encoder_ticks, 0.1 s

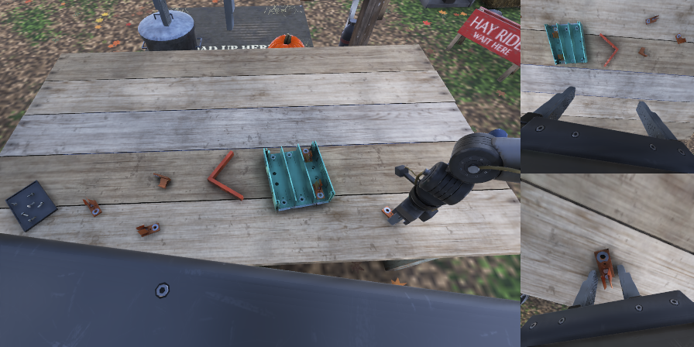R joints 81 52 -120 111 -56 -18 -78, 402 -364 19, 0 0 -100, 69 -72 0, 36. L joints 129 15 -116 81 -84 39 149, 563 180 448, 0 0 -100, 0 100 0, 110. Torso joints 765. Base. Head 7 60. Camera 116 8 684, 49 6 -87, 12 -99 0
2968,2635,679,3309,1408,1843,1157,36,3518,2222,733,2966,1096,2493,3746,110,765,0,0,2048,2128,2732

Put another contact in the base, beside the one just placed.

2967,2639,680,3307,1412,1848,1150,9,3519,2222,733,2966,1096,2493,3746,110,765,0,0,2048,2128,2732
